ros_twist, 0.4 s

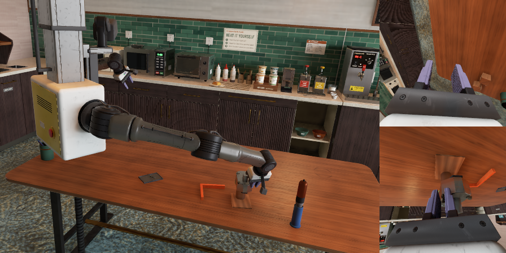R 647 -491 148, 25 41 -88, -88 47 -3, 12. L 527 403 454, 56 15 -82, -79 -21 -58, 43. Base. Camera -492 -1245 867, 65 69 -33, 74 -67 6

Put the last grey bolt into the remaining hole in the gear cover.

right_twist: {linear: {x: -0.001, y: -0.001, z: 0.000}, angular: {x: 0.00, y: 0.00, z: 0.00}}
right_gripper: {position: 0.026}
left_twist: {linear: {x: 0.000, y: 0.000, z: 0.000}, angular: {x: 0.00, y: 0.00, z: 0.00}}
left_gripper: {position: 0.043}
cmd_vel: {linear: {x: 0.000, y: 0.000}, angular: {z: 0.000}}
